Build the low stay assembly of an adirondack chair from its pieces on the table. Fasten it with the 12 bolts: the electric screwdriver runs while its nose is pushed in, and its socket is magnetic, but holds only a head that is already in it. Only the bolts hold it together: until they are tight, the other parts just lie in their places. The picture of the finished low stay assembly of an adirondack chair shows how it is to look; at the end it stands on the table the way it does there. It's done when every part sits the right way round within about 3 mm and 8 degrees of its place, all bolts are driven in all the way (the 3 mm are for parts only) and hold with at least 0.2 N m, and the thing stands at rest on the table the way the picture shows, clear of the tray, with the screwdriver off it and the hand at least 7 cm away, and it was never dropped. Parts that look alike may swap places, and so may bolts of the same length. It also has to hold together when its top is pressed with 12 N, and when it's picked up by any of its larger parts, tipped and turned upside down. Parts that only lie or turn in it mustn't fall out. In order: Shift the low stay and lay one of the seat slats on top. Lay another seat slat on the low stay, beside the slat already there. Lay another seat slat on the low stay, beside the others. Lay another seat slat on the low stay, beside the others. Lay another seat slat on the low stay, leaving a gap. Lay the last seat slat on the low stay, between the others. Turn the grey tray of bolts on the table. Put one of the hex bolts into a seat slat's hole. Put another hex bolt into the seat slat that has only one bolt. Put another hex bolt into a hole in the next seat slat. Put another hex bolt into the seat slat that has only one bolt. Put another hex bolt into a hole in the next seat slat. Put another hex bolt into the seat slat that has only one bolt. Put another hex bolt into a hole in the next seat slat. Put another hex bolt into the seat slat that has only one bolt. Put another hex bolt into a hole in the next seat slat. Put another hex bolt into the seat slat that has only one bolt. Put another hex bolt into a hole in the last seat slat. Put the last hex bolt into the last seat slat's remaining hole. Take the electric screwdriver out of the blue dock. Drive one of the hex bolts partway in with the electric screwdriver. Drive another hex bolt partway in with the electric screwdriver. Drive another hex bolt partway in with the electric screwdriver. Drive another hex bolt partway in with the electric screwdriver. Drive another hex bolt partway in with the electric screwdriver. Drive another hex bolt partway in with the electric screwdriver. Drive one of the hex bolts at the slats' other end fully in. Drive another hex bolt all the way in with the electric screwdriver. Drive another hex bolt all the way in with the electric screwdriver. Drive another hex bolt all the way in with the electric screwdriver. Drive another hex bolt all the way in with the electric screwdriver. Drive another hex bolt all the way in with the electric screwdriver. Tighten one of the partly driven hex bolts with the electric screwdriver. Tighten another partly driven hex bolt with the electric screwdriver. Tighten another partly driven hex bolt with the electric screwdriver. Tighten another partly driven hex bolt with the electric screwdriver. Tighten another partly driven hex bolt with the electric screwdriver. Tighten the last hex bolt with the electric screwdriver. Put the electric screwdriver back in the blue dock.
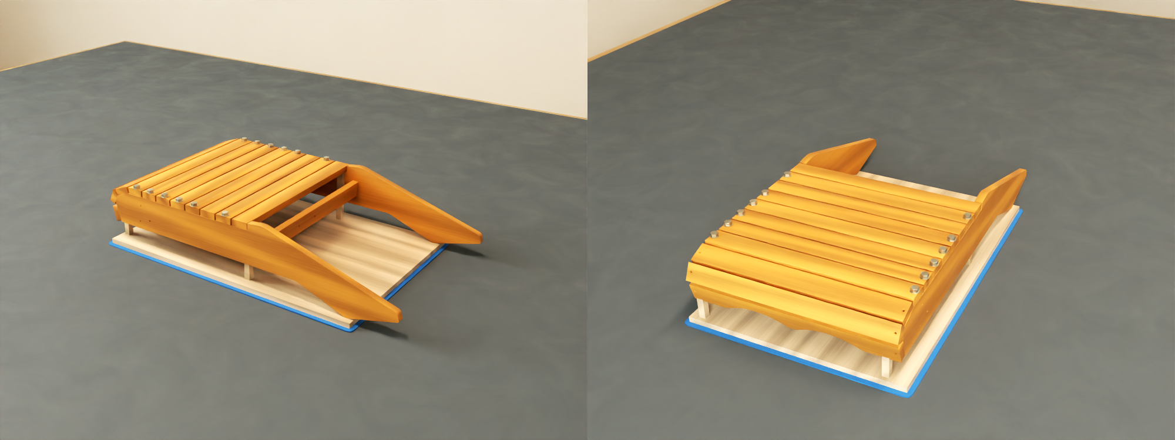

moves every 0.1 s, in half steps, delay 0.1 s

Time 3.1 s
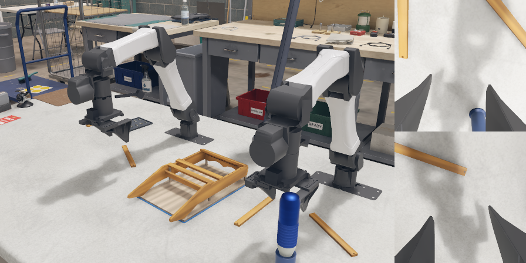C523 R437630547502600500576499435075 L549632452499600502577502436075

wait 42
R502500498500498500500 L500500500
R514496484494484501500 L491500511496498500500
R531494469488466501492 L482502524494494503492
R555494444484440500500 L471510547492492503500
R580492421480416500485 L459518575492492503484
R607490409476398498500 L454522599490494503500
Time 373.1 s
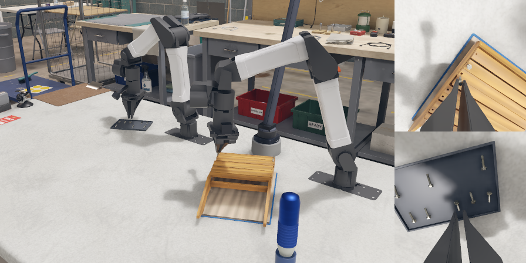C523 R429650651495600505403494525009 L513635533496600500599504516006

R490506523502498502500
hold
hold
hold
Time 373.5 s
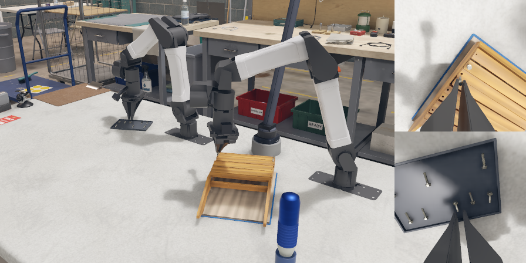C523 R429652652496600504403495524009 L513635533496600500599504516006

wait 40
R493500515502506502500 L499492508502498504500
R495498513500516502500 L497494510500496502500
R497496506500510502500 L497496510
R496496498500496500500
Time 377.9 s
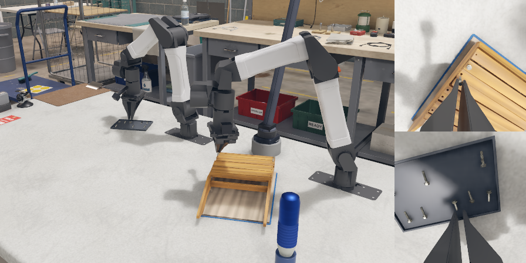C523 R429651652496600504403495525009 L513635533496600500599504517006

R495498494502488500500 L499504510500498498500
R495498494502488500500 L501516508500498496500
R497506494498492498500 L501522506499500494500
R501518492495494494500 L501524506499500492500
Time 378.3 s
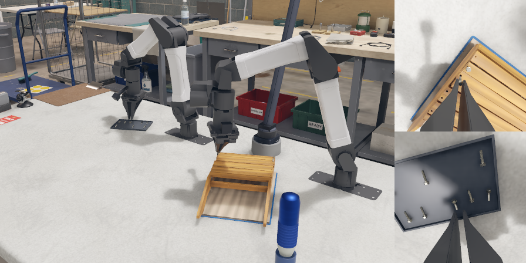C523 R429651652496600504403495524009 L513635534497600500598503517006

R503526492493496491500 L501526506
R505530491491496489500
R503528492
R501518494 L498510504
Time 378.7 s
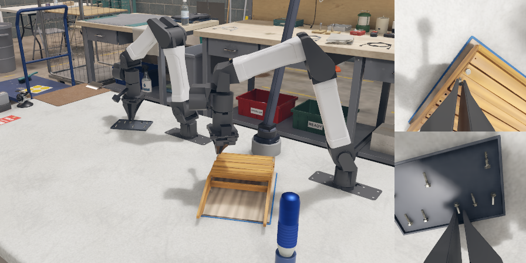C523 R429654651499600502403498524009 L513637534499600500598501517006

R499514494
hold
hold
hold
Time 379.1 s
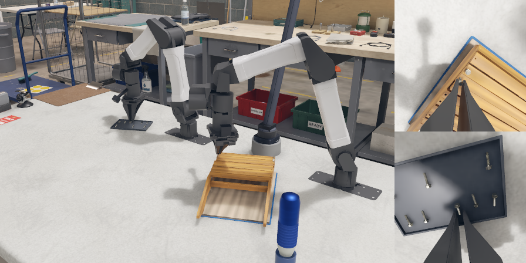C523 R429654651499600501403499524009 L513637534499600500598501517006

hold
hold
hold
hold
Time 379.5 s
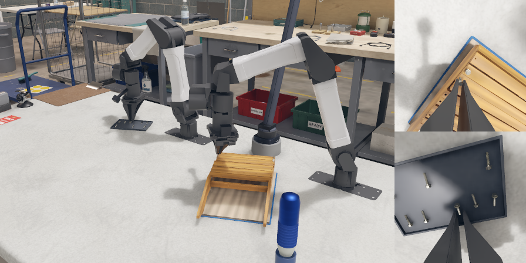C523 R429654651499600501403499524009 L513637534499600500598501517006

hold
hold
hold
hold
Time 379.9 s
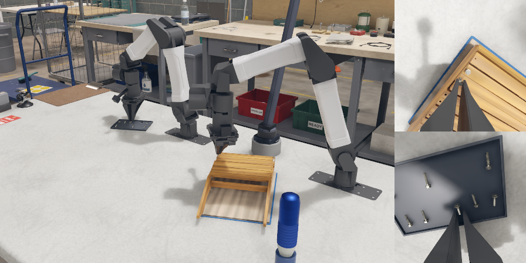C523 R429654651499600501403499524009 L513637534499600500598501517006

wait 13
L498506504500498498500
L496502500500494500500
L496502500500490500500
L498514498500492496500
L500524498499492492500
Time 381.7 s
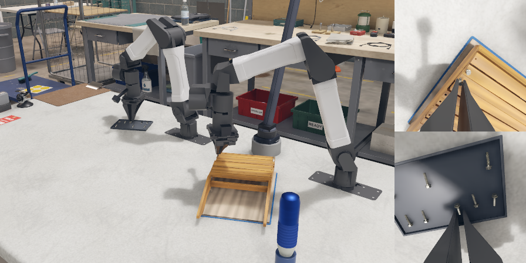C523 R429654651499600501403499524009 L513637534499600500598501518006

L502528498497496490500
L504530496
L505526489497500490500
L506524481495502490500
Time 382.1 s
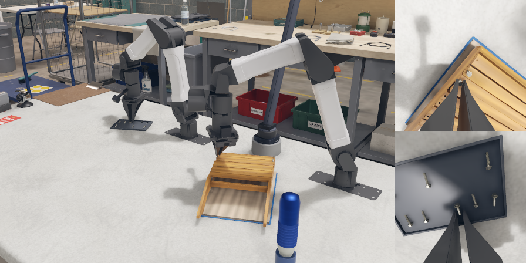C523 R429654651499600502403499524009 L513638534500600500598500520006

L508524479
L508524479
L510524477493502491500
L510524475
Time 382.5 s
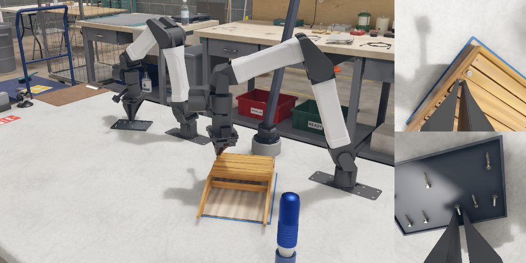C523 R429654651499600501403499524009 L513638533500600499598500520006

L510524475491502491500
L510522479
L508516495495500492500
L507514505497498494500
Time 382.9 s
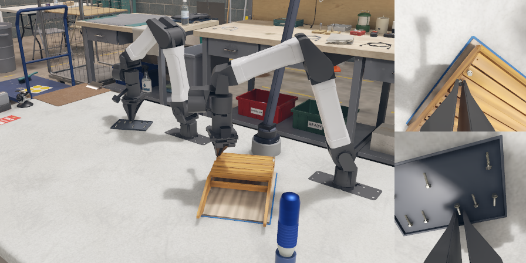C523 R429654651499600502403499524009 L513639533500600499598500519006

L507512507
hold
L506514501497498494500
hold
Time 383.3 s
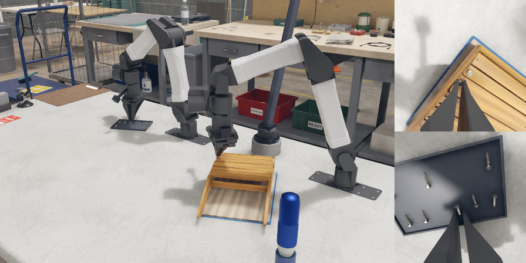C523 R429654651499600502403499524009 L513638533500600500598500519006

L506514501
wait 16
R499514494498496496491 L504508502498500496514
L500502500500500500510
L500496500
L500496500500500502500
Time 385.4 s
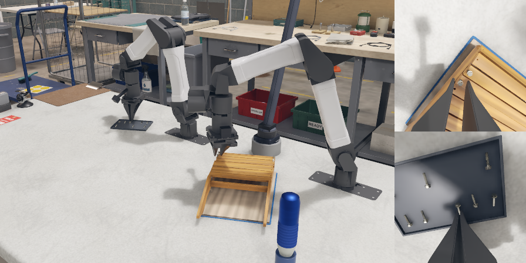C523 R429654651499600502403499524001 L513638533500600500598500520016

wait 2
R499500494498496498500
R495478494500494500500
R490458483500492504500 L498490502500500504500
R478444466497488506500 L498476502501500508500
R464434439493480511500 L498468502501500510500
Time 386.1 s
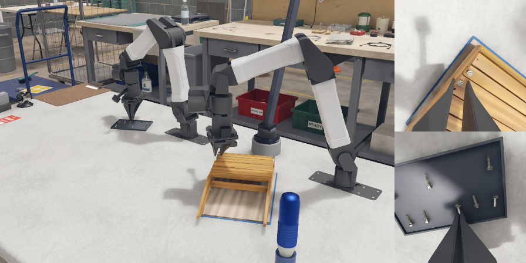C523 R429653650500600501403500523001 L512638533500600500598500520016

R451430411489470515500 L496466502501500512500
R443434379486462518500 L496460502
R443442353482456516500 L494456505499504512500
R449448338480452516500 L482454506498508518500
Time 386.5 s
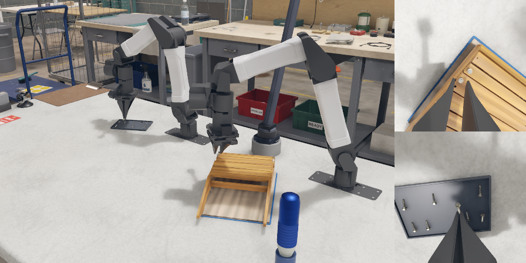C523 R423646637495600497400496506001 L512636533497600500598503520016

R461450333477452514500 L465446508495514529500
R475450334477452512500 L451442509490522541500
R489450334477452510500 L441446512487528552500
R503450335477452510500 L435448513484532560500
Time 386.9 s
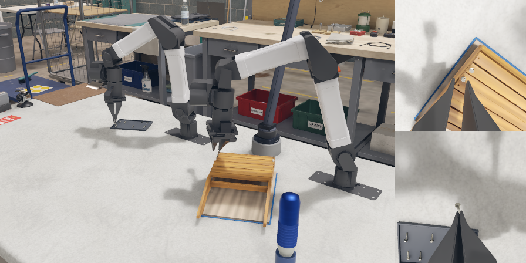C523 R419643617494599487402492484001 L510634534492600499598508516016

R515448336477452508500 L433452513482534564500
R530448338475452507500 L439458512480534564500
R542446339474452505500 L437456512480534564500
R554448344474452503500 L435450515479532567500
